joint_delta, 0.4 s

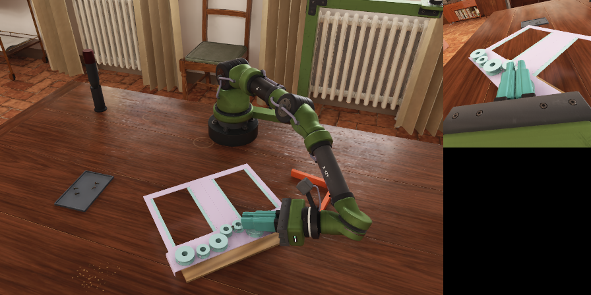R joints -51 80 -26 37 -94 142 -115, 465 198 860, 11 -97 -21, -99 -12 0, 6. Camera 1028 359 1478, -76 -30 -58, -35 93 -1

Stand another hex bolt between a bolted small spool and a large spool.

R500500500500500500500505
